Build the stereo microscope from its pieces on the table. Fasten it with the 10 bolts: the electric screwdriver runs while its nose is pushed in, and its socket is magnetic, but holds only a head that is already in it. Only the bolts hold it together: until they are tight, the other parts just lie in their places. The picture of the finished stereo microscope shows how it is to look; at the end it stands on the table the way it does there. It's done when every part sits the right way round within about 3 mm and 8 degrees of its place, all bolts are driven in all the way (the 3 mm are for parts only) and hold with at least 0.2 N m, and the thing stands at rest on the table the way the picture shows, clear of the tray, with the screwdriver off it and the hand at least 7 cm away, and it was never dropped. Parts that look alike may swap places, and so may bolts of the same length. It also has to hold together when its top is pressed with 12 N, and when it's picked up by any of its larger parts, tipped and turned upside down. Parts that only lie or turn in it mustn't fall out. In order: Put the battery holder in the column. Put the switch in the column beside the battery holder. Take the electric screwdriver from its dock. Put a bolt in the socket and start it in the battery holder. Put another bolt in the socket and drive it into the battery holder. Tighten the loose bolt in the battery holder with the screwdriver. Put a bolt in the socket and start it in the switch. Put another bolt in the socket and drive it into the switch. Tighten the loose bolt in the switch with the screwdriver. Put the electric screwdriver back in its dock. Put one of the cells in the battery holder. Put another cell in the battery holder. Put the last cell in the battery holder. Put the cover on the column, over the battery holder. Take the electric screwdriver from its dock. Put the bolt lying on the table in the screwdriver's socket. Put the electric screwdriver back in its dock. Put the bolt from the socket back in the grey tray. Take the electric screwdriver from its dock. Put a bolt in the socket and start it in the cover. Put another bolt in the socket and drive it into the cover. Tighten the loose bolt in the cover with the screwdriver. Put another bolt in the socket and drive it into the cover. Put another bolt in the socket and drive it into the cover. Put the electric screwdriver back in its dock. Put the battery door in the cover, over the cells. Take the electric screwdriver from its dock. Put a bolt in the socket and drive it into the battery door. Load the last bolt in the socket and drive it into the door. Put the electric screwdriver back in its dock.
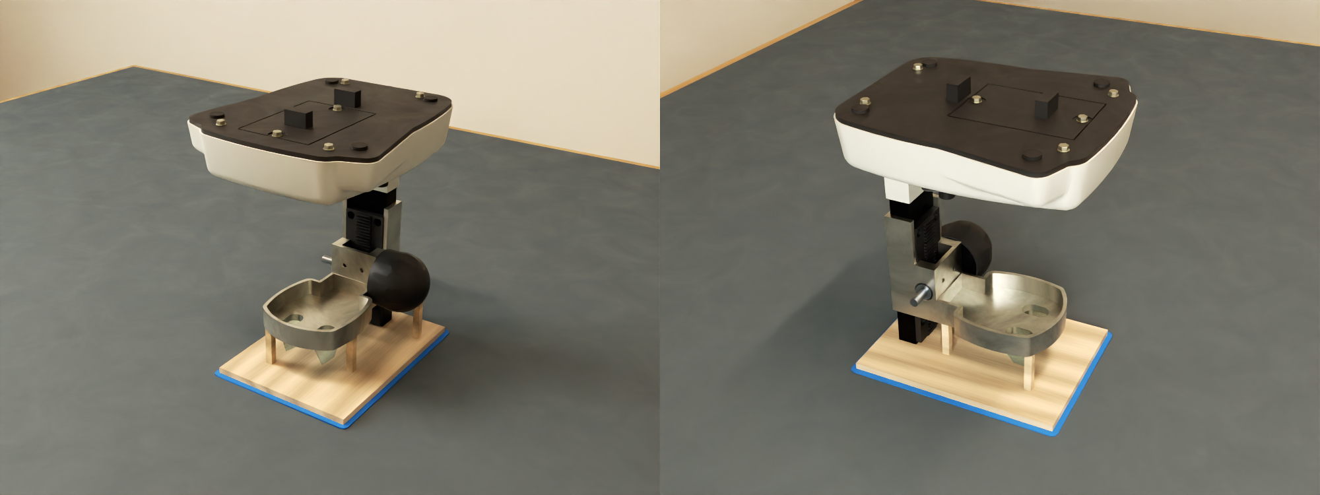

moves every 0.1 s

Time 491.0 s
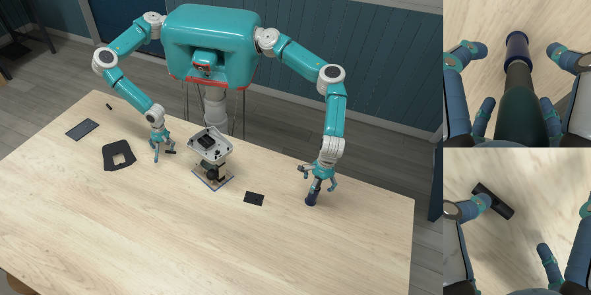C547 R425759491500600499402500518075t500456623i594500610m500544623r404500608e377660523 L589733419501600501421500561083t500548623i549500623m500452623r451500623e601662487

R498505500
R500504501
R501503502
R501501503
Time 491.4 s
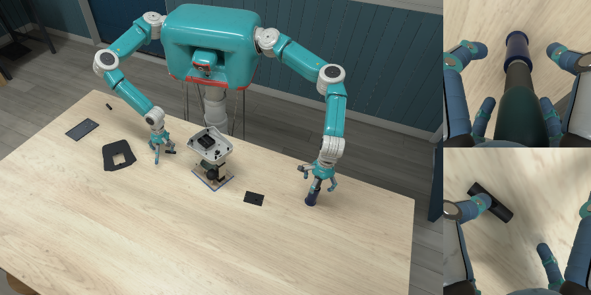C547 R425761491500600500401500517075t500456623i594500610m500544623r404500608e378662523 L589733419501600501421500561083t500548623i549500623m500452623r451500623e601662487

R500499505
R500499507
R501499507
R502498507
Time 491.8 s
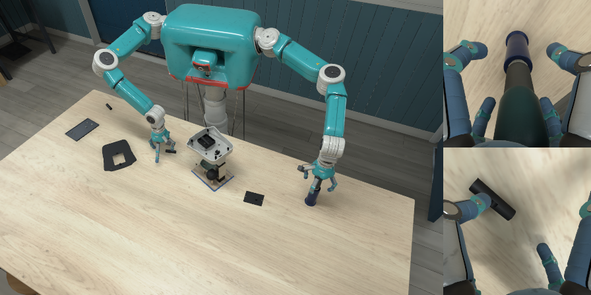C547 R425762494500600500401500517076t500456623i594500610m500544623r404500608e377662523 L589733419501600501421500561083t500548623i549500623m500452623r451500623e601662487

R502498507t500499501e501496499
R502499507
R502500506
R501500505
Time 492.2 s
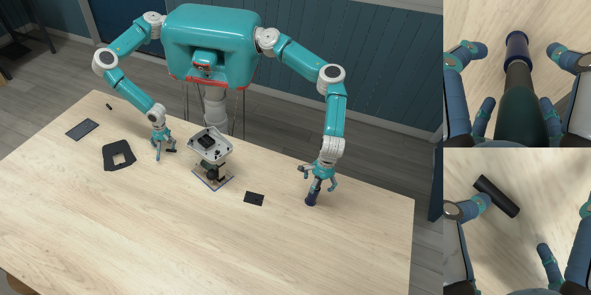C547 R426762497500600500401500517076t500455624i594500610m500544623r404500608e377661523 L589733419501600501421500561083t500548623i549500623m500452623r451500623e601662487

hold
hold
R501499500
R501498500
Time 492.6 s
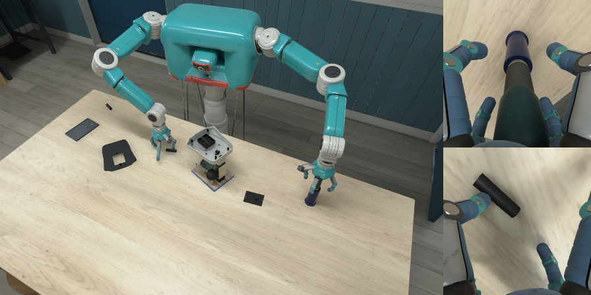C547 R426762497500600500401500517076t500455624i594500610m500544623r404500608e377661523 L589733419501600501421500561083t500548623i549500623m500452623r451500623e601662487

R500496500t500500499
R501493501
R503490501
R509492498
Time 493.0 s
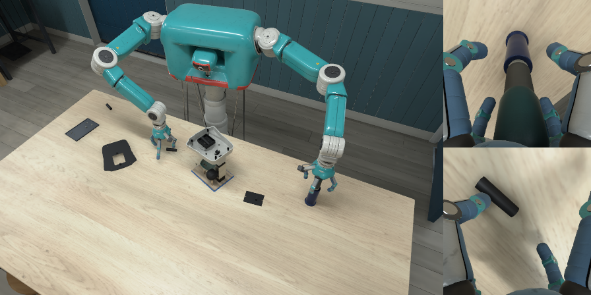C547 R427759497500600500401500517076t500455623i594500610m500544623r404500608e377660523 L589733419501600501421500561083t500548623i549500623m500452623r451500623e601662487

R516495495
R519497494
R518498495
R511499498
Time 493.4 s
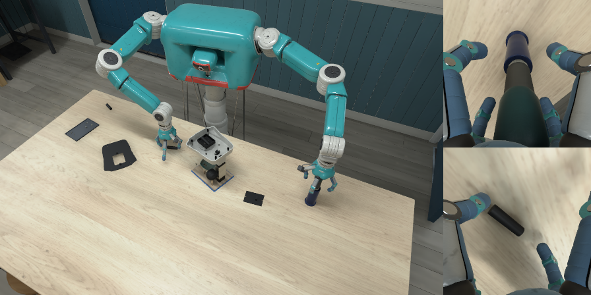C547 R434759495500600500401500517076t500455623i594500610m500544623r404500608e382661520 L589733419501600501421500561083t500548623i549500623m500452623r451500623e601662487

hold
hold
R500498500
hold
